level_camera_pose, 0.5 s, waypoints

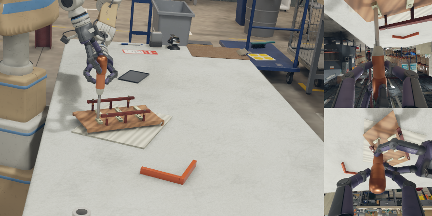R -152 520 1668, 44 89 -6, 14 0 99, 29, tips 0 -23 145, 0 22 145. L -152 569 1673, 12 31 -94, 99 0 13, 23, tips 0 21 145, 0 -18 145. Base. Camera 739, 3 36 93, 100 -9 0
R462630667544589494514500599029t500500500i500500500 L462642668512531406599500513023t500500500i500500500 B500500500

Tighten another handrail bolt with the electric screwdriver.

R462630667544589494514500599014t500523490i500468485 L462642668512531406599500513043t500510500i500489501
